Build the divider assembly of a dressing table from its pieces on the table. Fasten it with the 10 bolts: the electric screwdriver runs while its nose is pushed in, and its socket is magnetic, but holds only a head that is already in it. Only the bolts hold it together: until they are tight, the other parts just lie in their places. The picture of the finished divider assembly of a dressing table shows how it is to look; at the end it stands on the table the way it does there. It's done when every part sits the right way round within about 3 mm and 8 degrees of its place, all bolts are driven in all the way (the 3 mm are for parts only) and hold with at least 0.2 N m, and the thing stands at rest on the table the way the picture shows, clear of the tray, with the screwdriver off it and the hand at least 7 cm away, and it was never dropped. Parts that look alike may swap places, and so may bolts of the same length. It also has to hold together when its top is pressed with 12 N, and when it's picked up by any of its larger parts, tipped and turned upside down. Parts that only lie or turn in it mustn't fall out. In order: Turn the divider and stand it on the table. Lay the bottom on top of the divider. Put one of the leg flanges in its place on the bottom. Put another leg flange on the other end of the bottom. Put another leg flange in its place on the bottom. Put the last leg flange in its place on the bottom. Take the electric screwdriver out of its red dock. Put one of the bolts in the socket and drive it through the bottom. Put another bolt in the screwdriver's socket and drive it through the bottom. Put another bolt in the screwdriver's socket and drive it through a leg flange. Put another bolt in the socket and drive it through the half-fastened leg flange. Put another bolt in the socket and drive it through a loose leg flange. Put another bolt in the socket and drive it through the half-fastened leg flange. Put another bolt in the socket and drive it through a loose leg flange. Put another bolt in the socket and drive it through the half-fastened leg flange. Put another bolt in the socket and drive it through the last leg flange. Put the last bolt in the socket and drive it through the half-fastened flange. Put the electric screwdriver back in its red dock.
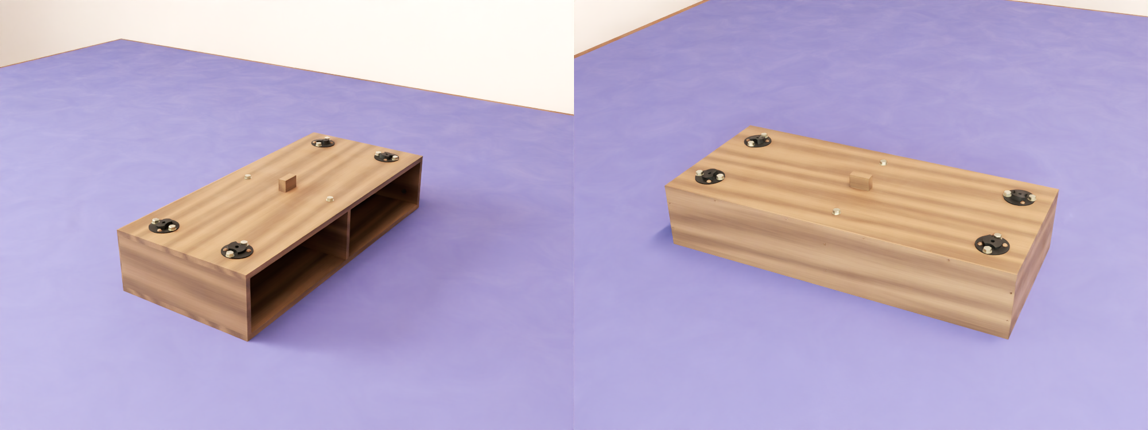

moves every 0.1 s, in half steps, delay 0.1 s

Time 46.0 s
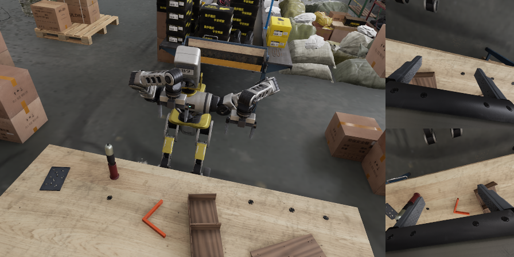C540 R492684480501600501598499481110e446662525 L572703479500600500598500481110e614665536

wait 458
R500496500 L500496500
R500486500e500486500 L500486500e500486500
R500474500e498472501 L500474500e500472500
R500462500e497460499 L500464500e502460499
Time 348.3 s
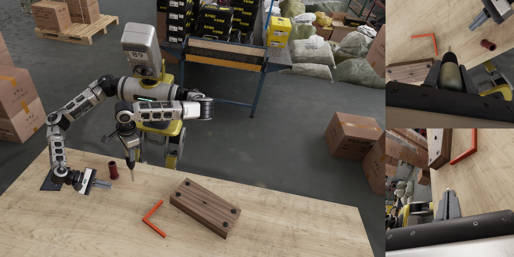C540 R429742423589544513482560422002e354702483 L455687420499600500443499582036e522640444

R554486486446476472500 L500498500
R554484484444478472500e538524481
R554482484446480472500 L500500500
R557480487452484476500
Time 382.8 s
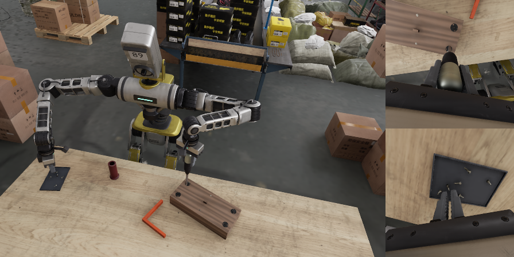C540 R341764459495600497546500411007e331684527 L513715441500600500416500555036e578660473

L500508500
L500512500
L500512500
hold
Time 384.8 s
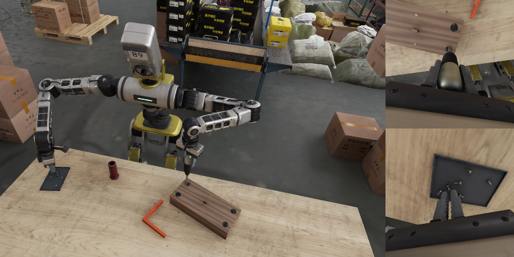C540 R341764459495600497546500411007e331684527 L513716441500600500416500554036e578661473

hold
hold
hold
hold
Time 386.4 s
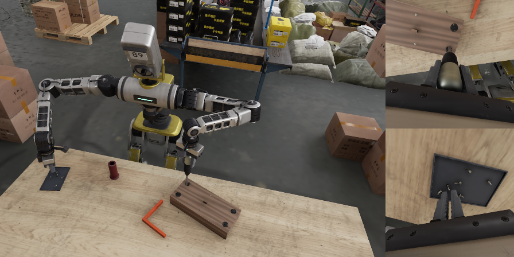C540 R341764459495600497546500411007e331684527 L513717441500600500416500554036e578661473

hold
hold
hold
hold
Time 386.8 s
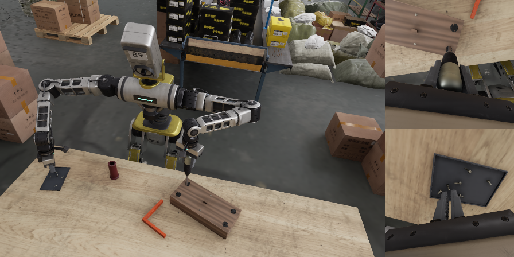C540 R341764459495600497546500411007e331684527 L513717441500600500416500554036e578661473

hold
hold
L500504500
L500502500
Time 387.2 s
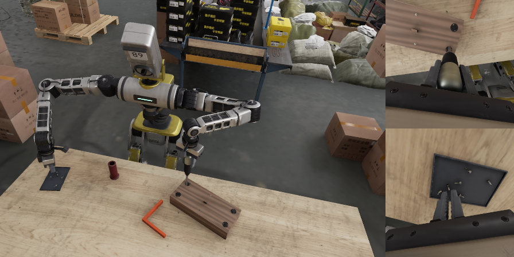C540 R341764459495600497546500411007e331684527 L513717441500600500416500554036e578661473

L500500500
L500498500
hold
hold
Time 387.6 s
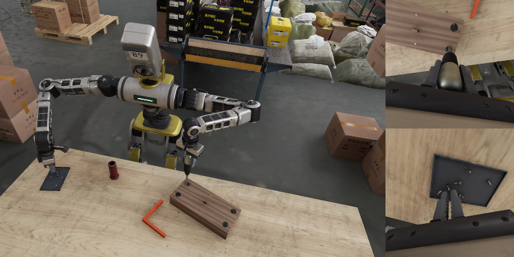C540 R341764459495600497546500411007e331684527 L513716441500600500416500554036e578661473

hold
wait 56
R500500500500500500493
R508508506503500497500
R517518513507500489500
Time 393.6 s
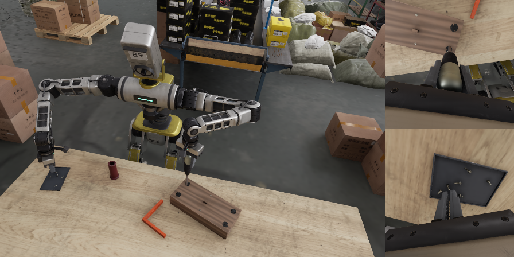C540 R341764459495600497546500411000e331684527 L513716441500600500416500555036e578661473

R515520514505500490500
R504516507503500495500
R501510502
hold
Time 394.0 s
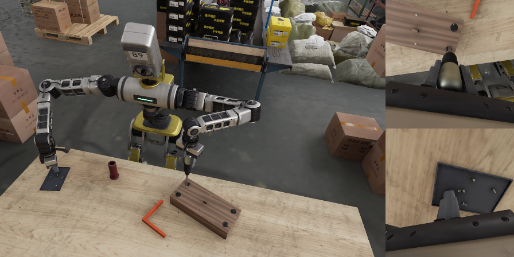C540 R344767461500600500546500411000e331685527 L513716441500600500416500555036e578661473

R503502495
R505502490
R505502490
hold
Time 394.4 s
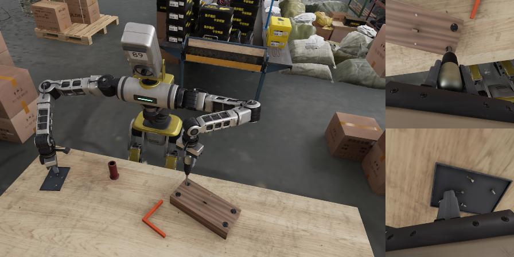C540 R344768460500600500546500411000e331686526 L513716441500600500416500555036e578661473

R501498497
R499492498500500500514
R495486497499506503509
R487484498496516508500
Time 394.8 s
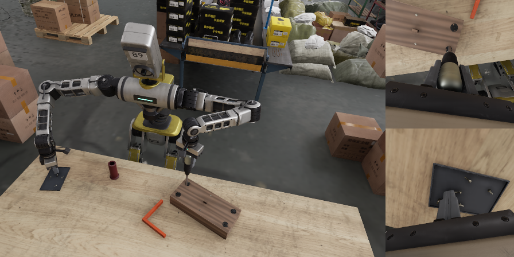C540 R345767459500600500546500411012e332686525 L513716441500600500416500554036e578661473

R484486497497520509500
R487490498496518508500
R493494498497512505500
hold
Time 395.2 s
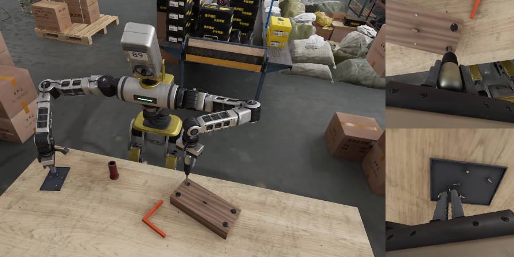C540 R342764459495600498534500406008e331685526 L513716441500600500416500555036e578661473

R499500498
hold
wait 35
R498510501 L497500499501500497500
R498524501500502500500 L493500498503500495500
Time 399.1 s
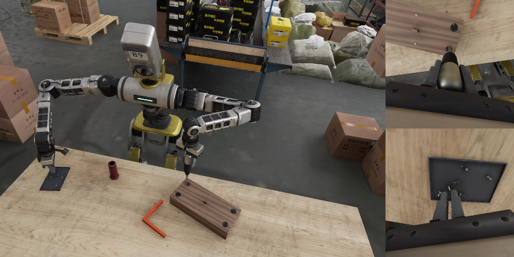C540 R341764459494600498532500405008e331685526 L513716441500600500416500555036e578661473

R499528498 L484502495504500488500
R499522498 L475502494506500481500e451458449
R499514498 L470504491508500478500
R500506500500500500492 L469504489509500476500
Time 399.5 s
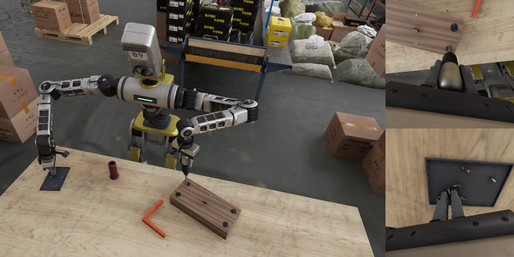C540 R341769458494600498531500405008e332686525 L510716439509600503416506554036e571655465

L469506489509500476500
L470508491508500478500
L475508494506500481500
L479508494507500483500
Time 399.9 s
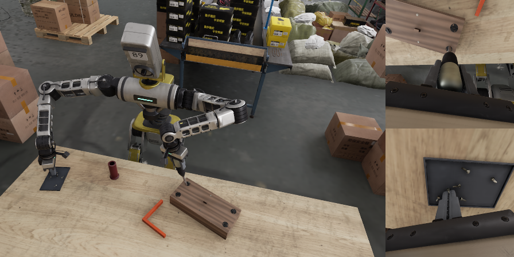C540 R341769458494600498531500405002e332687525 L503717437526596508418517555036e556649453

L484504495505500490500
L491500497504500494500
R503486501 L496492499501500497500
R506466500499500498500 L498482501
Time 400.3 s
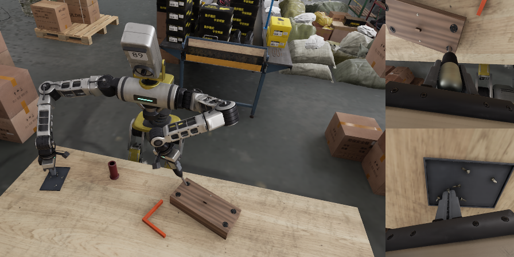C540 R341769458494600498531500405002e332687525 L500718436535593512420523556036e547648448

R530456490500502487500 L500472500
R566460476504504475500e501494477 L501466497
R592470465506504466500 L490458495501502502500
R600476460506504462500 L478450491500506506500e489476506
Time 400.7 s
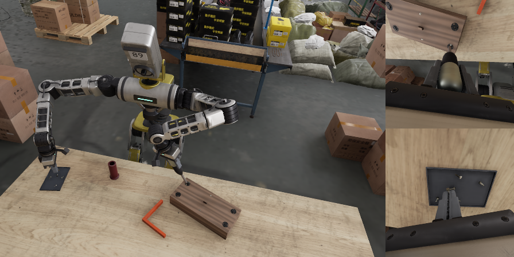C540 R348762456503600499530498405002e331685524 L500714436535593512420523556036e547646449

R603480461508504461500 L458450487499510511500
R603478461508504461500 L441456482501512515500
R604480463507504459500 L434460478501516515500
R604478463507504459500 L433460476499516515500
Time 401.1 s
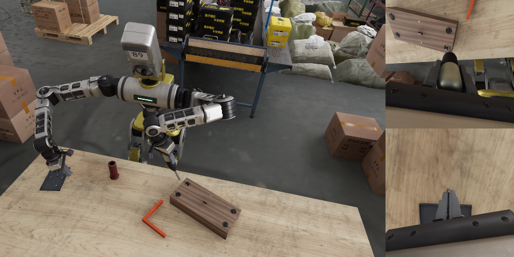C540 R371756448531595504526496404002e334688513 L491704433529595510423517561036e543642449

R605476460508504461500 L433458476498516518500
R606474458508504461500 L433458476498516518500
R605474460508504461500 L433460476498516518500
R601476462508504461500 L431460477497516516500e459488497
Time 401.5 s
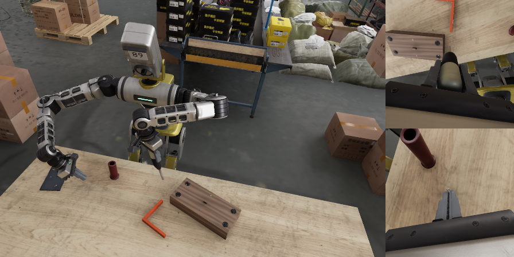C540 R394751439557581509522495403002e339694501 L477695428517598506429508570036e535640447

R600476460508504461500 L433458476495516516500
R601476462508504461500e541530452 L435458476495516516500
R600472460508502461500 L442468479496514514500
R599472460508502461500 L451484485498512511500
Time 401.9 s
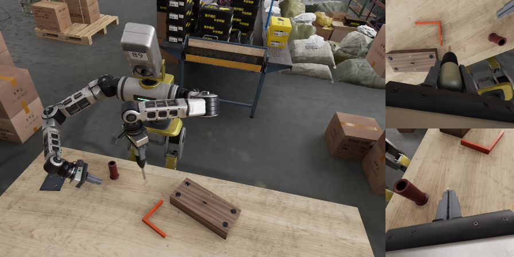C540 R416746431579561512518496402002e347701491 L462686422506600502438502578036e526638446

R599474460510502461500 L467502490496508508500
R598472459510504461500 L488514496
R594472466508502468500 L499512498
R585472478506502475500 L500504500501500502500
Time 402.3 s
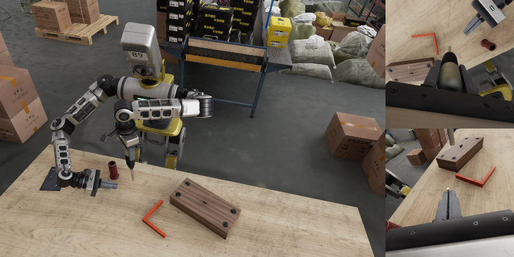C540 R438740422593534515516499401002e361709480 L455686420500600500443500582036e521639445

R568474488505502484500
R547480497 L501498502
R526488502499500498500
hold
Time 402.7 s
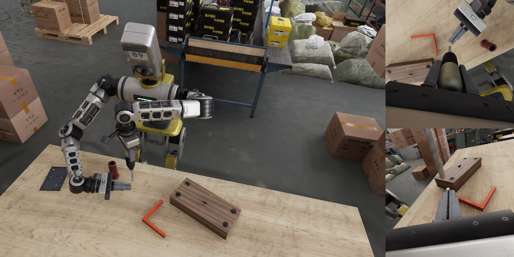C540 R453734419597521515515501401002e370713476 L455687420499600500443500582036e522639444

hold
hold
R500500500
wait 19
L500500500500508500500
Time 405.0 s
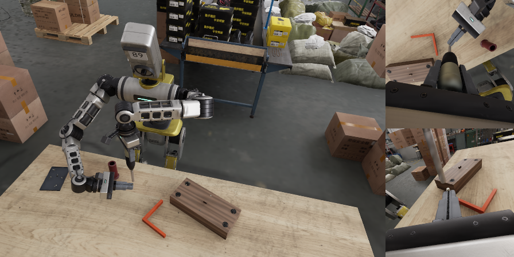C540 R454734419597521515516500401002e371713476 L455687420499600500443500582036e522639444

L499502498500520500500
L499502498500526500500
L497502499500528500500
L497502499500528500500
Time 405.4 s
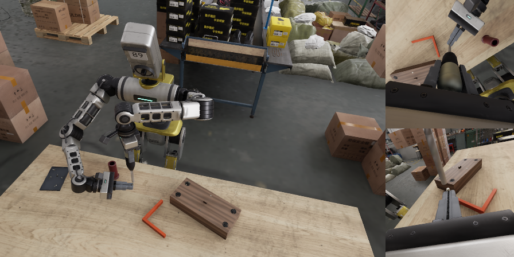C540 R454734419597521515516500401002e371713476 L454688419499600500456500590036e522640444

L499502498500530500500
R500498500 L499502498500530500500
L497502499500528500500
L497504499500524500500
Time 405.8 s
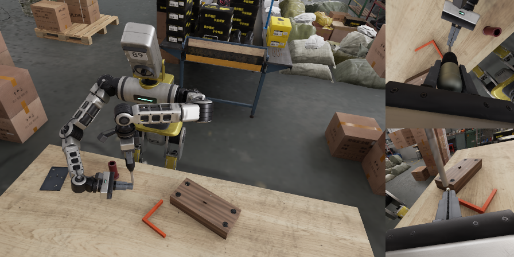C540 R454734419597521515516500401002e371713476 L454689419499600500476500597036e522642443

L497508499500518500500
L499508498
L499504496500502500500
L501500497
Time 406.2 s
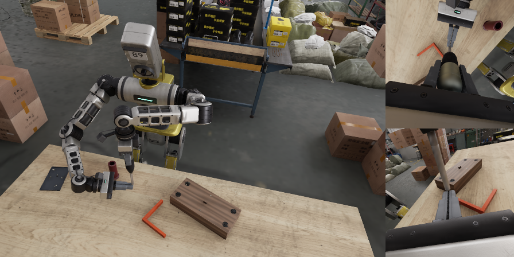C540 R454734419597521515516500401002e370713476 L454691418500600500487500599036e521644442

L504498501
L506496504498500501500
L502496506
hold
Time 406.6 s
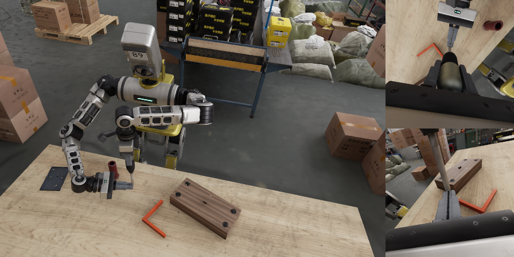C540 R454733419597521515516500401002e371713476 L454691419499600500487500599036e522644442

L497498503
L496498501
L497496499
L499496496
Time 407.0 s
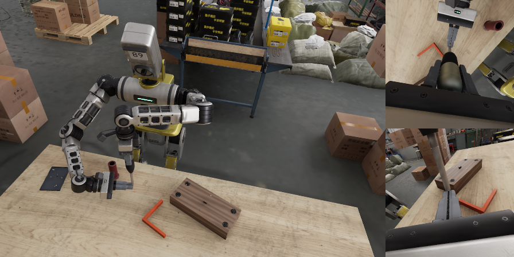C540 R454733419597521515516500401002e370713476 L454691419500600499487501599036e522644442

hold
L502498499
L503498501
L503498501500494500500
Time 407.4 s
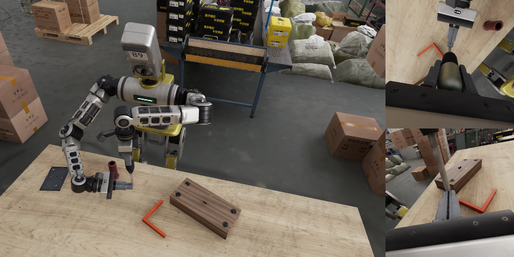C540 R454733419597521515515500401002e370713476 L454691418499600500487500599036e521644442

L501498502500488500500
L498498501499500498500e497494503
L498498501499520498500
hold
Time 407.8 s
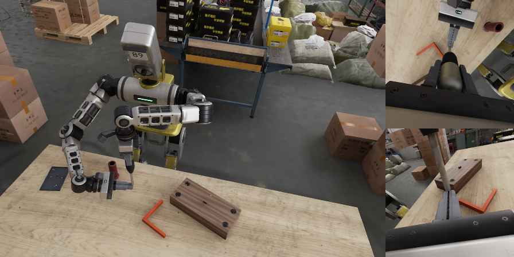C540 R454734419597521515516500401002e370713476 L454691419500600500486500599036e522643442

L503500501500498500500
L503498501500490500500
hold
L500498500
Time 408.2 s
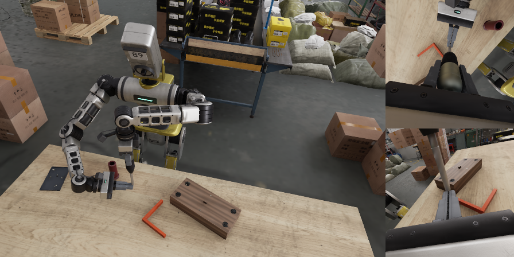C540 R454734419597521515516500401001e370713476 L454691419499600500487500599036e522644442

hold
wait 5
R500500500500500500514
R500500500500500500507
hold
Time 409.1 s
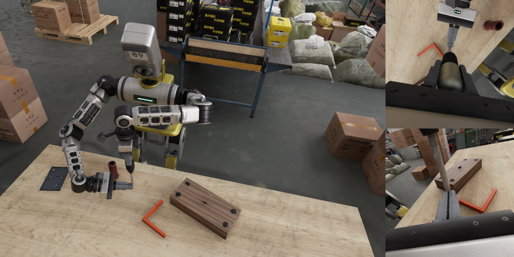C540 R454734419597521515516500401013e370713476 L454691419500600500487500599036e522644442

hold
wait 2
R494502500 L501492502
R476504498 L507476502
R453508497503500503500 L520470504
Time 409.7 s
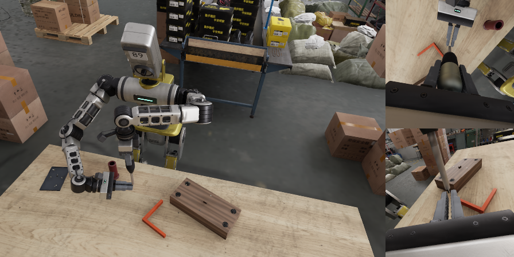C540 R453734419597521515516500401007e370713476 L454690419500600500487500599036e521643442

R430514507511502513500 L549490509
R416518520519506525500 L578516514
R410522533525508536500e431458532 L594528517e595516519
R408524540529510543500 L595532519
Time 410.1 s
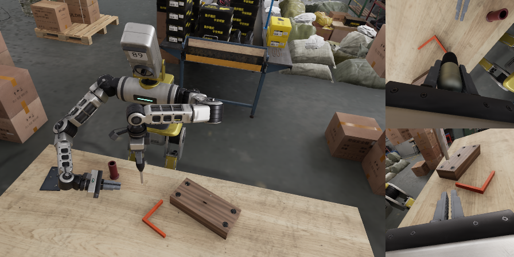C540 R437737421593532515512512401007e363710479 L467690421499600500487500599036e532644444

R405524543530514545500 L593532519
R403524543527516544500 L594532517
R403524543527520544500 L594530517
R404522541525522544500 L592532515e579530545
